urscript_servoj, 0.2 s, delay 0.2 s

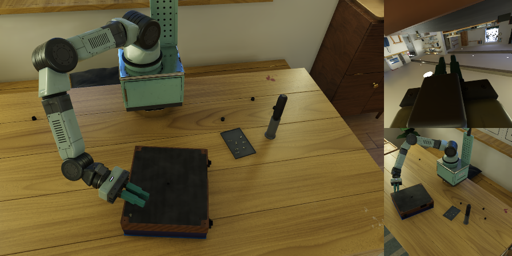R joints 50 75 35 86 63 53 33, 589 -90 161, 54 82 -19, -83 56 1, 15. Camera 1063 -76 973, -66 17 -73, 20 98 5
servoj([0.8739, 1.3077, 0.6031, 1.5093, 1.1047, 0.9168, 0.5759])
rq_move(214)

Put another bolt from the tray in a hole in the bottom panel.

servoj([0.7237, 1.1649, 0.6153, 1.6956, 1.1574, 0.6589, 0.5647])
rq_move(201)
